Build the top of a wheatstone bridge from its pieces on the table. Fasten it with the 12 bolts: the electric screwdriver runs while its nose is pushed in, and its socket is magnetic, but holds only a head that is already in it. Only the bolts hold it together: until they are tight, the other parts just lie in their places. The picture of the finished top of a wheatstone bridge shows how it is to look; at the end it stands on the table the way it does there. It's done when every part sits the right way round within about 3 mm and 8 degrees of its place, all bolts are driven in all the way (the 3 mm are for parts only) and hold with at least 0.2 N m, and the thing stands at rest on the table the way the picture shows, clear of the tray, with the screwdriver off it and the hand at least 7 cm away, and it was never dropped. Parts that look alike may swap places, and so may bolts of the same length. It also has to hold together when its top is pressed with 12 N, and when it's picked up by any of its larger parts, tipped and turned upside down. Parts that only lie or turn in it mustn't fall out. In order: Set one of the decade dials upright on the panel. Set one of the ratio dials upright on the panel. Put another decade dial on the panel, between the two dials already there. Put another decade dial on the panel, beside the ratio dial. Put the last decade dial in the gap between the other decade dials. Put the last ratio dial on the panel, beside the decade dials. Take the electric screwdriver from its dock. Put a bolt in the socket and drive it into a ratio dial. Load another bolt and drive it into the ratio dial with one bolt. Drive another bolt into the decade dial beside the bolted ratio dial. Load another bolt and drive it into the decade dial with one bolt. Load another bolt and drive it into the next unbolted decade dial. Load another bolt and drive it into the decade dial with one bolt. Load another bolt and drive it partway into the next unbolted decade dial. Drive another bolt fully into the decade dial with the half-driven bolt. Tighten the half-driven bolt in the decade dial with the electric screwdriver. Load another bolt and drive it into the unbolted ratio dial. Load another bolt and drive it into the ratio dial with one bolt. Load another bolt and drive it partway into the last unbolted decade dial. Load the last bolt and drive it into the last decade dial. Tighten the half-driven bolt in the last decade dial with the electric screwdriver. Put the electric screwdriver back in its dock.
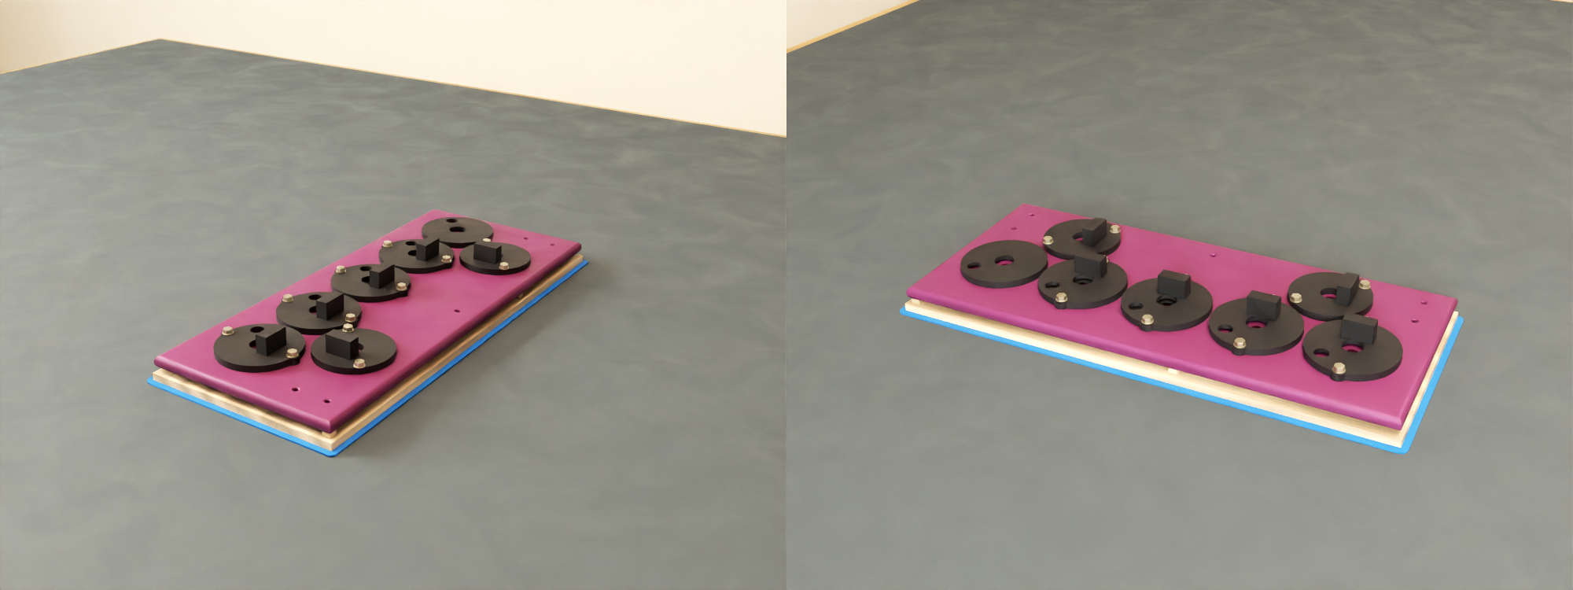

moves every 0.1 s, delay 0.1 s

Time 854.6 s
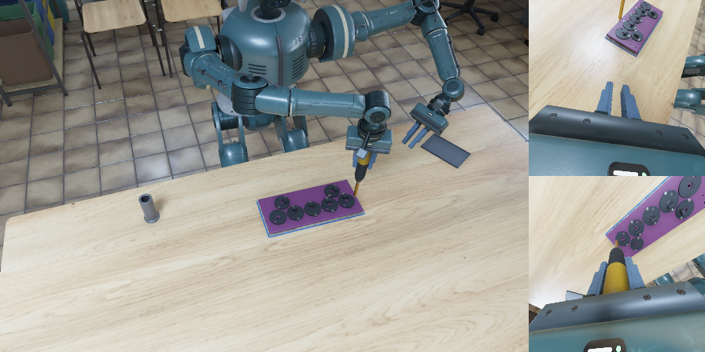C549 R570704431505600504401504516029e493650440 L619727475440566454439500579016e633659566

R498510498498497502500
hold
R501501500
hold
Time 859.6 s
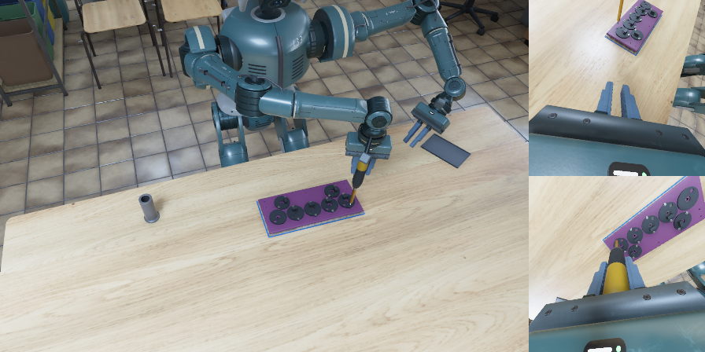C549 R570709430501600501401501512029e496652441 L620727476440566454439500579016e633658566

R500508501
R500506500
R501505501
R500503501
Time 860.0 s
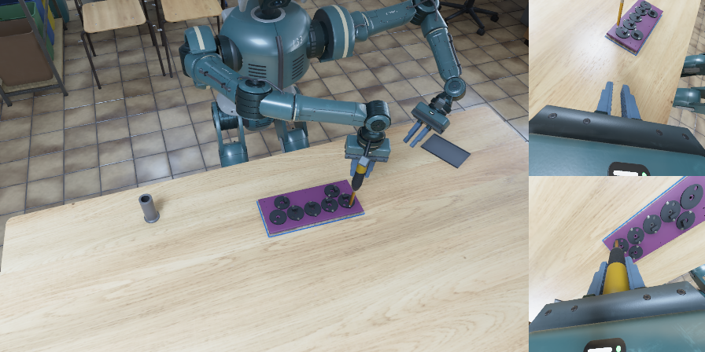C549 R570712430501600501401501512029e496654441 L620727476440566454439500579016e633658566

R500502500
hold
hold
hold
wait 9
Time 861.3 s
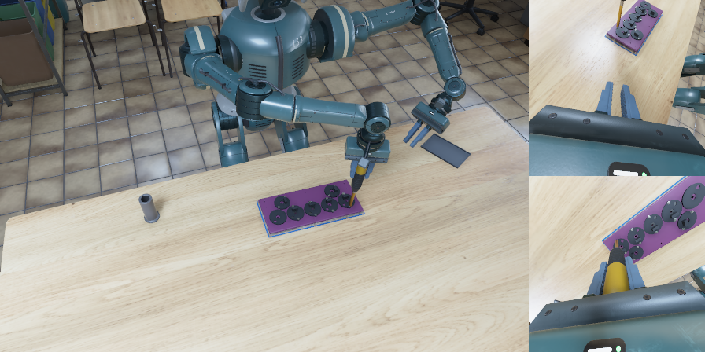C549 R570713430501600501401501512029e496654441 L620727476440566454439500579016e633658566

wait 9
R499499500
hold
R500501500
hold
R500501501
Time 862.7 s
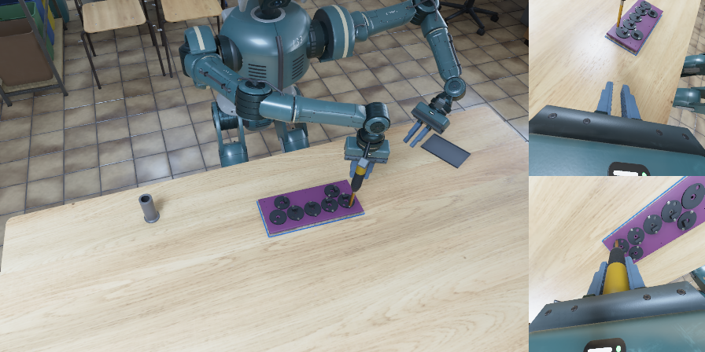C549 R570713430501600501401501512029e496654441 L620727476440566454439500579016e633658566

hold
hold
hold
hold
